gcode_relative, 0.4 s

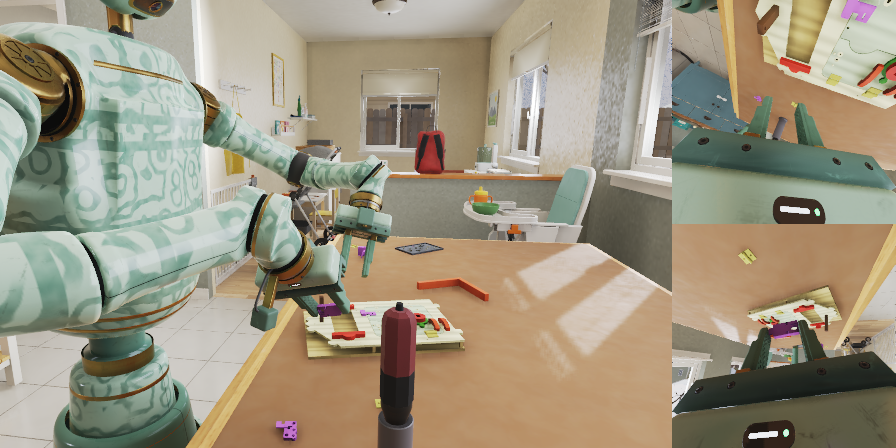R 428 -103 156, 29 63 -72, -96 17 -24, 40. L 446 108 150, -9 -58 -81, 96 16 -22, 33. Base. Camera 529 -715 410, -14 97 -20, 99 14 0

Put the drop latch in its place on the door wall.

T1 G91 G1 X13.8 Y62.3 Z-2.9 A11.8 B-0.9 C-1.7 S29.8
T2 G91 G1 X14.7 Y-33.3 Z18.5 A-4.1 B27.7 C24.7 S32.8
